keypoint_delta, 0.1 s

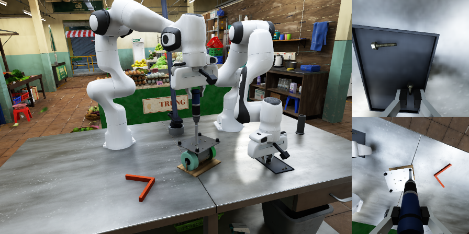R 67 184 834, 1 100 -1, -84 1 -54, 31. L 395 521 909, 0 100 0, -93 0 -37, 11. Camera 541, -1 31 95, 100 5 0

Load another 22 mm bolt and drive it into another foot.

R500501500474501483527500517 L500501501
